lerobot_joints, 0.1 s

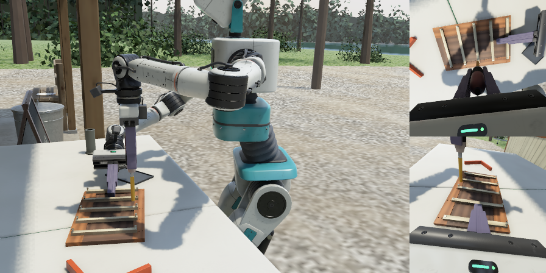R joints 53 -8 -75 45 113 -45 101, 454 269 783, -12 88 -46, 99 13 0, 0. L joints 77 77 -73 118 91 -96 48, 372 361 914, -2 -1 -100, 14 -99 0, 30. Torso joints 334. Base. Camera 201 1351 1257, -3 -97 -26, -100 2 2
{"right_j1.pos": 53.1, "right_j2.pos": -8.2, "right_j3.pos": -74.7, "right_j4.pos": 44.8, "right_j5.pos": 112.9, "right_j6.pos": -44.9, "right_j7.pos": 100.6, "right_grip.pos": 0, "left_j1.pos": 76.9, "left_j2.pos": 77.2, "left_j3.pos": -72.8, "left_j4.pos": 117.6, "left_j5.pos": 90.5, "left_j6.pos": -95.8, "left_j7.pos": 47.9, "left_grip.pos": 23, "t1.pos": 333.7, "forward.pos": 0.0, "left.pos": 0.0, "turn_left.pos": 0.0}

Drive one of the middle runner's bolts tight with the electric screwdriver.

{"right_j1.pos": 53.1, "right_j2.pos": -8.9, "right_j3.pos": -75.7, "right_j4.pos": 42.8, "right_j5.pos": 112.0, "right_j6.pos": -45.2, "right_j7.pos": 100.8, "right_grip.pos": 0, "left_j1.pos": 75.6, "left_j2.pos": 78.1, "left_j3.pos": -73.3, "left_j4.pos": 116.7, "left_j5.pos": 89.4, "left_j6.pos": -94.4, "left_j7.pos": 46.1, "left_grip.pos": 0, "t1.pos": 333.0, "forward.pos": 0.0, "left.pos": 0.0, "turn_left.pos": 0.0}
